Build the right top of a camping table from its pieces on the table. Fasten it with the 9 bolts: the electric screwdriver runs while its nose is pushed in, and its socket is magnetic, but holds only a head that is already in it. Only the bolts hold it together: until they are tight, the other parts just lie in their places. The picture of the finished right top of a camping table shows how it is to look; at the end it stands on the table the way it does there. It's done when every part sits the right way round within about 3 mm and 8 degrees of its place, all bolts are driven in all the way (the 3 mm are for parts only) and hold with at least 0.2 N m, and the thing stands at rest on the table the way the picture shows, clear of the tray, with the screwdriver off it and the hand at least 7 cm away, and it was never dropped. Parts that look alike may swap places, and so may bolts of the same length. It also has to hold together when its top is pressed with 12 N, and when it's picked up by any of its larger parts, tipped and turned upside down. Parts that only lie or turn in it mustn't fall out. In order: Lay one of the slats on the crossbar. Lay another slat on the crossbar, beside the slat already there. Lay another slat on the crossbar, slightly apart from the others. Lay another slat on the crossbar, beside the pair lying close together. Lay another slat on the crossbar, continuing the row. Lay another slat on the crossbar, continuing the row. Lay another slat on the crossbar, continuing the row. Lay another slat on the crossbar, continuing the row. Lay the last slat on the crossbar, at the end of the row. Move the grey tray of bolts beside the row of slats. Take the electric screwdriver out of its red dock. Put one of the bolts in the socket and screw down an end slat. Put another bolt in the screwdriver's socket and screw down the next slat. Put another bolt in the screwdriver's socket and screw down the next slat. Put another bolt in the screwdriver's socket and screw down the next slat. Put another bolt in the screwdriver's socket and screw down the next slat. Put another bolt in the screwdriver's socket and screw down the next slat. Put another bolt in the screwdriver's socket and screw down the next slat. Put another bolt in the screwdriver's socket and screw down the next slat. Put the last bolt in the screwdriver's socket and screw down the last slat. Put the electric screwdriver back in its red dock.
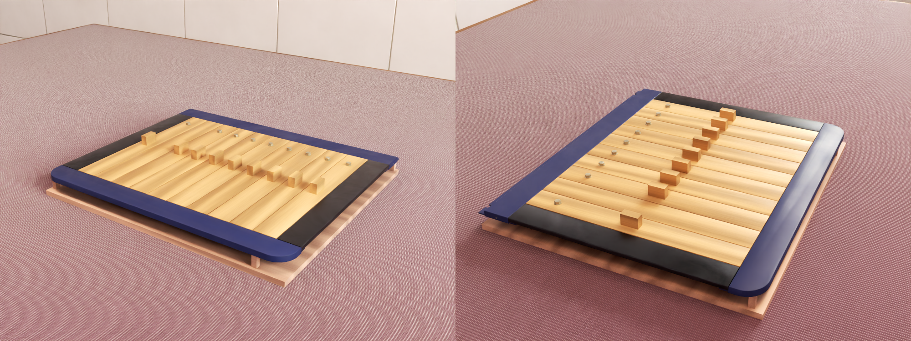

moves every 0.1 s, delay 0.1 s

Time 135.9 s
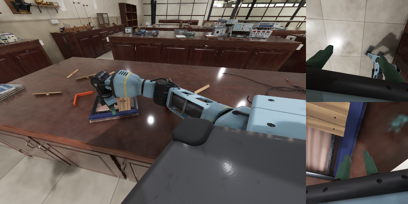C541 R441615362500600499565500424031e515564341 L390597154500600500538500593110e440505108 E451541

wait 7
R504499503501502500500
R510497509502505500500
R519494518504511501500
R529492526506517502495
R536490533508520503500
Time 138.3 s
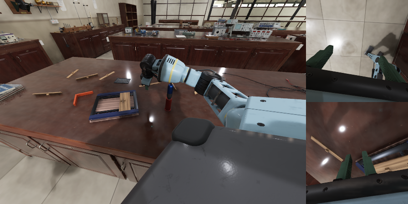C541 R495599410495591540466536413026e565559351 L390597154500600500538500593110e440505108 E451541

R539488535507519511500
R539487535507519512500
R539488535507518512500
R539488534507518513500
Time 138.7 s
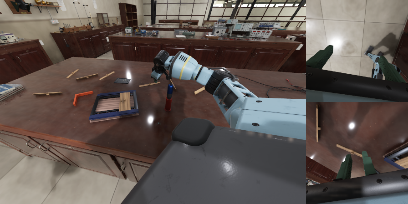C541 R513594425493585552436536432026e576557349 L390597154500600500538500593110e440505108 E451541

R539488534507518514500
R539488533507517514500
R537489532507515514500
R536489532507515514500
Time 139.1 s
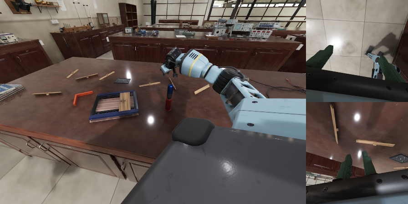C541 R530588440492578563414527456026e583555347 L390597154500600500538500593110e440505108 E451541

R538487533507515515500
R536489531507514515500
R533492528506513514500
R523496521504509510500
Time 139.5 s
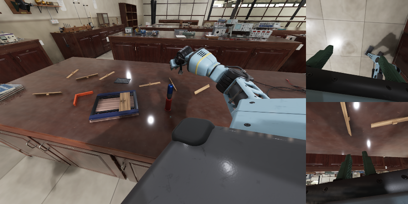C541 R546583454491569572403510478026e586555346 L390597154500600500538500593110e440505108 E451541

R512500512503505506500
R504501505
hold
hold
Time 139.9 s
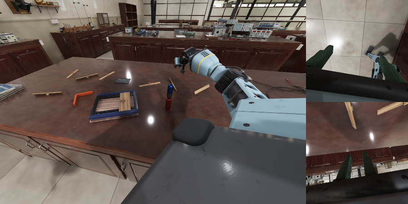C541 R553583460490564576401500488026e585555346 L390597154500600500538500593110e440505108 E451541

hold
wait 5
R500504501 L500503500
R500510501e498508501 L500509500e498502505
R499517500499500500500e499517501 L500516500e498505508
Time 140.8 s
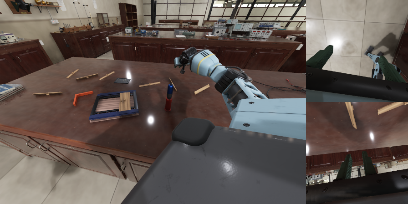C541 R553583460491564576401500487026e584555346 L390597154500600500538500593110e440505108 E451541

R499522500e500524501 L501520500e499511509
R500525500e501528501 L500524500500500500500e500516508
R500530500e501532501 L500529500e499521509
R500532500e502534501 L500532500e500524510
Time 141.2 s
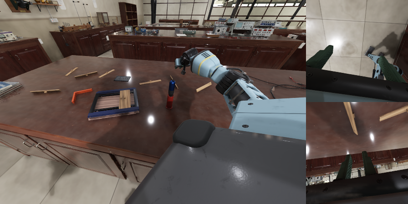C541 R555585458491565575401500487026e586557345 L392598153500600500538500593110e440501110 E451541

R500532501e503534502 L500533500e502526511
R500532501e504535502 L499533500e503528512
R499532500e505534503 L499532501e505528514
R499529500e506531504 L499529501e508526516
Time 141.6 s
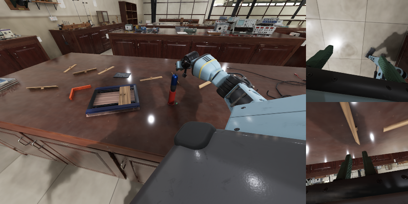C541 R557589457490565576401500487026e588561343 L394602151500600500538500593110e440501109 E451541

R500524501e507528504 L500525500e511524517
R500518501e508523504 L500519500e513520517
R500511500e508517504 L500513501e513515516
R500504500e507510503 L499506501e513510514
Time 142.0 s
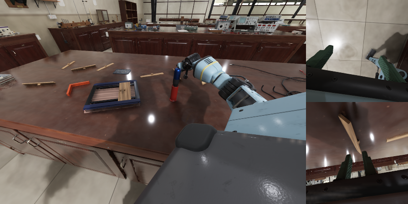C541 R559590455490565576401500487026e590562341 L396603149500600500538500593110e441499110 E451541

R500500500500500500500 Le511505511
Re503502501
L500500500
hold
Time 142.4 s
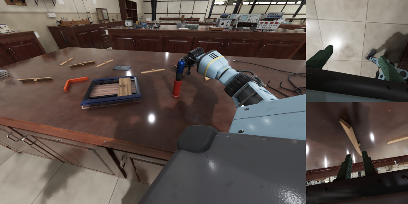C541 R561582453491565576401500487026e593556340 L398596147500600500538500593110e446492111 E451541

R499503500500500500500
hold
hold
hold
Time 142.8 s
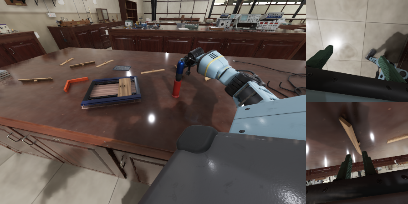C541 R560582453491564576401500488026e593556340 L398597147500600500538500593110e446493111 E451541

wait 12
R500502501
R500507504
R499513507
R499518509
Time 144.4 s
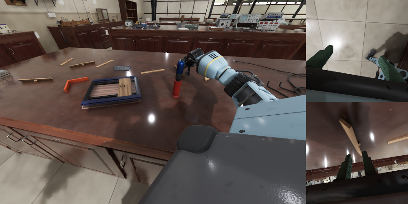C541 R560584454490564576401500488026e592557340 L398597148500600500538500593110e445493112 E451541

R500518509
R503512505
R506503502
R510498501
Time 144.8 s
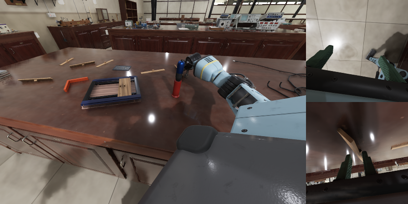C541 R561590457490564576401500487026e588560342 L398597147500600500538500593110e445493111 E451541

R512497502
R512498502
R511498502
R509495502
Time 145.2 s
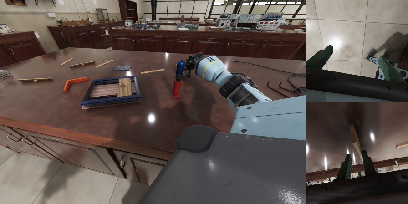C541 R565590458490564576401500488026e589559341 L398597147500600500538500593110e445493111 E451541

R505492505
R499491512
R494493517
R493495517
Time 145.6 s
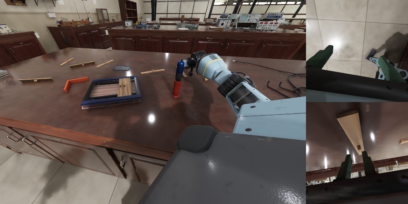C541 R568587461490564576401500488026e586558343 L398597148500600500538500593110e445493112 E451541

R494496512
R496498506
hold
hold
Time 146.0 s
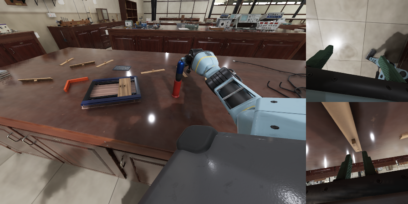C541 R565585466490565576401500487026e574555347 L398597148500600500538500593110e445493112 E451541

hold
hold
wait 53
Re504496500
hold
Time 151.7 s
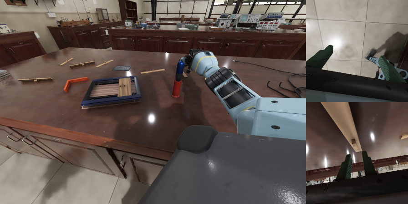C541 R565585466490564576401500488026e574555347 L398597148500600500538500593110e445493112 E451541

Re505494500
hold
Re503494500
hold
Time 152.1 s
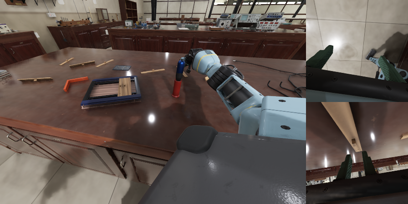C541 R565584466491564576401500488026e576552347 L398596147500600500538500593110e446492111 E451541

Re503494500
hold
Re502494500
hold
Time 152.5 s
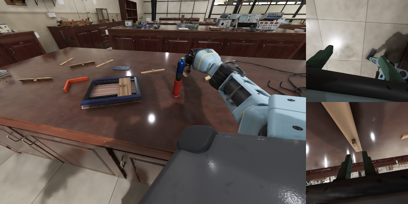C541 R565584466491564576401500488026e577550347 L398596147500600500538500593110e446492111 E451541

Re501494500
hold
hold
hold
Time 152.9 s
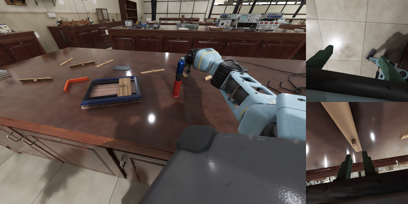C541 R565584466491564576401500488026e577548347 L398596147500600500538500593110e446493112 E451541

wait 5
R500498500
R501493498
R502488493498500500500e513490497
R503487482494500499500
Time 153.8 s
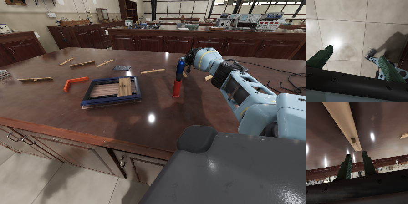C541 R565583466491564576401500488026e578547347 L398596147500600500538500593110e446492111 E451541

R504490470491500499516
R506495459487500498500
R506501456486500498500
R504506464488500498500
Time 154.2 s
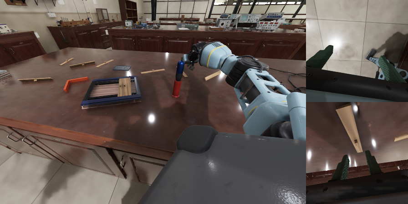C541 R567579454492574567401500488042e591543342 L398596147500600500538500593110e446493112 E451541

R503510477492500499500
R501511489
R501510496498499500500
hold
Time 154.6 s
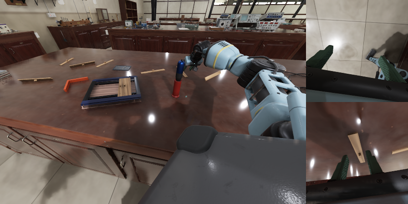C541 R568583443493581558401500488042e599543338 L398596147500600500538500593110e446493112 E451541

hold
hold
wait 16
R500502500
R500508500
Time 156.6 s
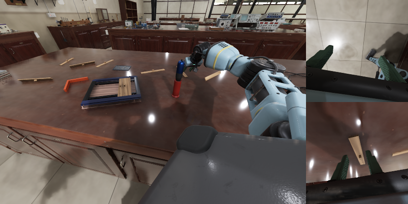C541 R568584442493582557401500487042e599543338 L398596147500600500538500593110e446493112 E451541

R500515500500500499500
R500521500499500499500
R499522500
R500516500
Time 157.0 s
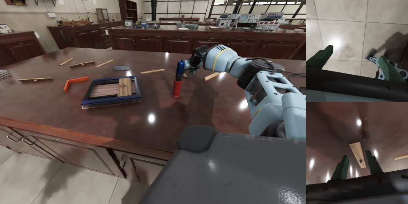C541 R568590442494582557401501487042e598544339 L398596147500600500538500593110e446493112 E451541

R500509500
R500503500
hold
R500502500500500499460
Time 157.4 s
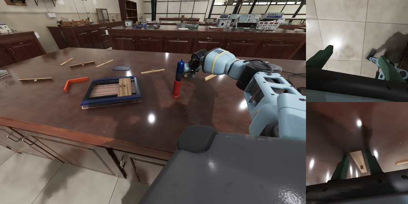C541 R568594443494582557401501487041e598545339 L398596148500600500538500593110e446493112 E451541

hold
hold
hold
hold
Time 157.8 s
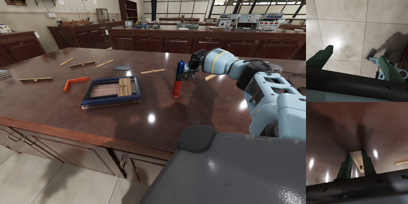C541 R568594442494582557401501487024e598545339 L398597148500600500538500593110e446493112 E451541

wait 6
R503501499
R503501498
R503501494
R502500490
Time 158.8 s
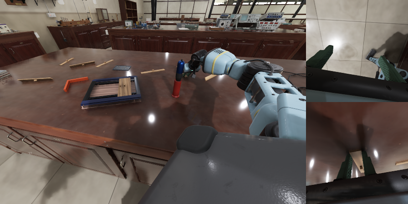C541 R568594442494582557401502487024e599545338 L398596147500600500538500593110e446493111 E451541

R502500482
R503500475
R504500470
R504500467
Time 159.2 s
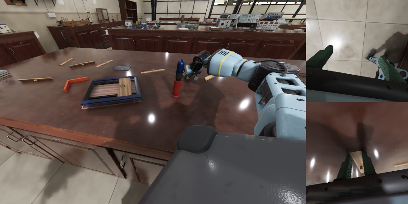C541 R569594433494582558401502488024e606544334 L398596147500600500538500593110e446493112 E451541

R504500467
R504500468e520499481
R503500468 Le501500500
R503500468e519498480
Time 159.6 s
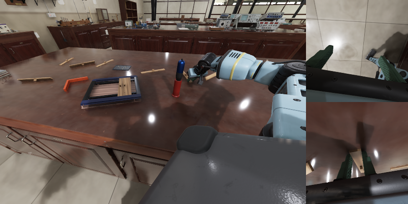C541 R571593419495582557401502487024e616540324 L398595147500600500538500593110e446492111 E451541

R504501467
R503501466
R504501466
R504500467
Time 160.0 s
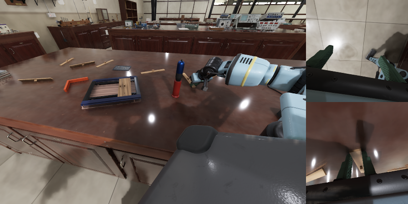C541 R572594404494581558401502488024e624540315 L398597147500600500538500593110e445493112 E451541

R504501470498500500500
R502501475
R501501482
R501501489
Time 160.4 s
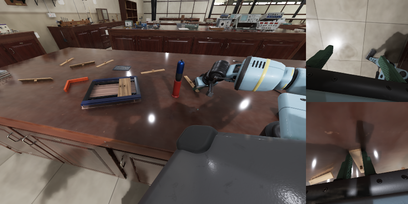C541 R573594392494582557401502488024e629538306 L398597148500600500538500593110e445493112 E451541

R501501495
hold
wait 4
R500501500500500500518
hold
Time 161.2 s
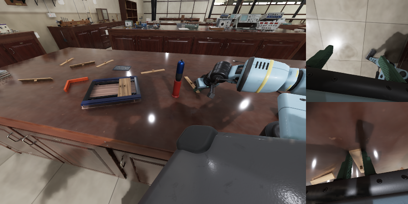C541 R574594390494582557401501488024e630538304 L398597148500600500538500593110e445493112 E451541

hold
hold
hold
hold
hold
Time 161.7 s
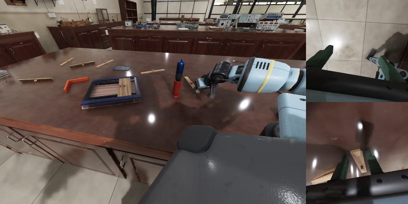C541 R574594390494582557401501488042e631538304 L398597148500600500538500593110e445493112 E451541

R498498501
R498493501
R500485501e500503499
R501478500
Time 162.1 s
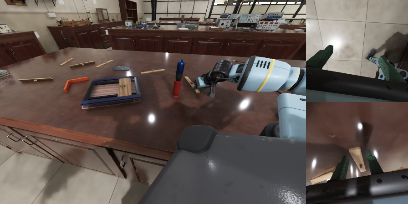C541 R574593390494582557401501488042e630538304 L398597147500600500538500593110e445493111 E451541

R500473502498503502500
R499472505496507504500
R498481510492516508500
R498490514488524512493
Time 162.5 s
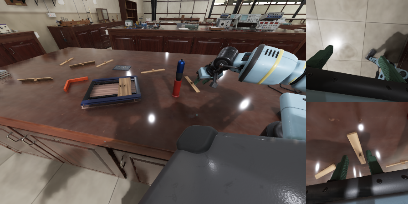C541 R574580391495584554400496496042e630537305 L398596147500600500538500593110e446492112 E451541

R498497517485530513500
R498500518484534513500
R497500519484536512500
R497500519485536510500
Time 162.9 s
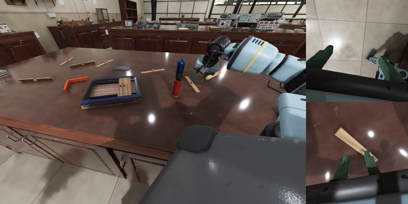C541 R573579399498594535412481544035e622538317 L398596147500600500538500593110e446492112 E451541

R497500517486535508500
R498500516487535505500
R498500516487535503500
R497501517487534502500
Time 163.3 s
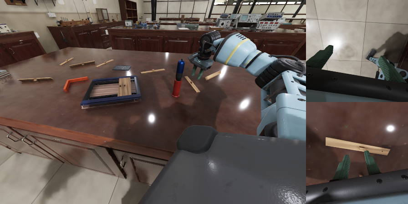C541 R572579406500599515450488586035e610541331 L398596147500600500538500593110e446492112 E451541

R498505514489529501500e466501522
R499510510492521500500
R500510505497511499500
R500509502
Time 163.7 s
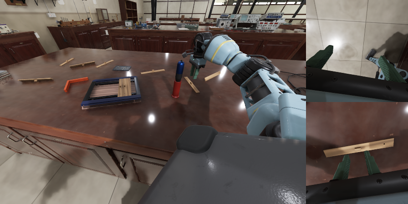C541 R571583412501600499486501599035e595543340 L398597148500600500538500593110e445493112 E451541

R501504501
R501501500500500500500
hold
hold
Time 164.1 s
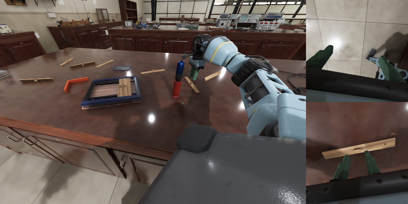C541 R571584412502600499487501599035e595543341 L398597148500600500538500593110e445493112 E451541

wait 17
R500501500
R500506500
R500512500500501501500
R501518500
R501522500501501501500
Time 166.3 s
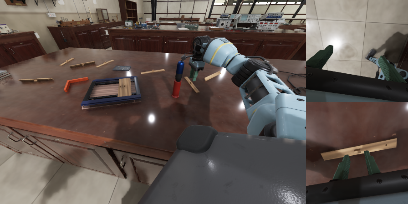C541 R571586412502600499487501599035e595544340 L398597148500600500538500593110e445493112 E451541

R501518500501501501500
R500511500
R500505500
hold
